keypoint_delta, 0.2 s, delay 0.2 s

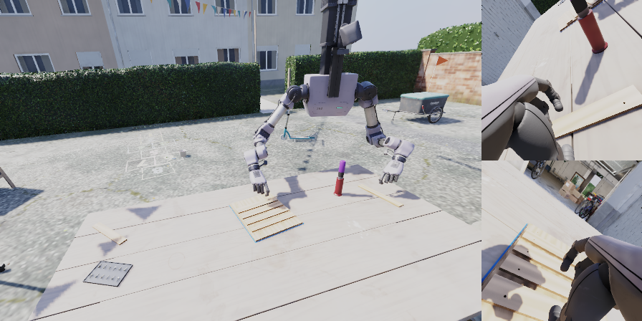R 90 665 1011, 7 99 -15, 25 -17 -95, 31, tips 15 15 110, 24 79 111, 5 43 74, -11 40 66, -27 38 60. L 797 669 1084, -2 100 -2, 79 3 61, 30, tips 15 -15 108, 24 -78 110, 5 -43 74, -11 -40 66, -27 -38 59. Base. Camera 734, -2 41 91, 100 5 0

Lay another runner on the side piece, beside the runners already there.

R500500500499501505501499496t500500500i500500500m500500500r500500500l500500500 L498506518510498505500501503t500500500i499500500m500500500r500500499l500500500 B500500500
